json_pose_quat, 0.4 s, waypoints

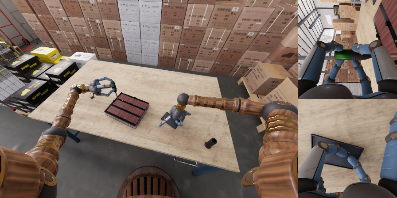R 559 -225 11, 0 0 -100, -93 -37 0, 10, tips 0 -15 163, 143 0 161, 0 15 163, -146 0 157. L 766 299 219, 17 -99 -1, -71 -11 -69, 40, tips 0 32 177, 31 1 177, -1 -28 177, -29 -1 177. Base. Head 0 50. Camera 114 1 835, 64 0 -77, 0 -100 0
{"right": {"position": [0.559, -0.225, 0.011], "rotation": [0.000, 0.828, -0.560, -0.001], "gripper": 0.010, "thumb": [0.000, -0.015, 0.163], "index": [0.143, 0.000, 0.161], "middle": [0.000, 0.015, 0.163], "ring": [-0.146, 0.000, 0.157]}, "left": {"position": [0.766, 0.299, 0.219], "rotation": [0.219, 0.333, -0.628, 0.668], "gripper": 0.040, "thumb": [0.000, 0.032, 0.177], "index": [0.031, 0.001, 0.177], "middle": [-0.001, -0.028, 0.177], "ring": [-0.029, -0.001, 0.177]}, "base": [0.000, 0.000, 0.000], "head": [0.001, 0.874]}

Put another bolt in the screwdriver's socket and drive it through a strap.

{"right": {"position": [0.561, -0.225, 0.000], "rotation": [0.000, 0.827, -0.562, 0.002], "index": [0.147, 0.000, 0.156], "ring": [-0.145, 0.000, 0.158]}, "left": {"position": [0.766, 0.299, 0.220], "gripper": 0.026, "thumb": [-0.003, 0.012, 0.166], "index": [-0.001, -0.018, 0.157], "middle": [0.018, 0.003, 0.156], "ring": [0.003, 0.018, 0.157]}, "head": [-0.002, 0.875]}
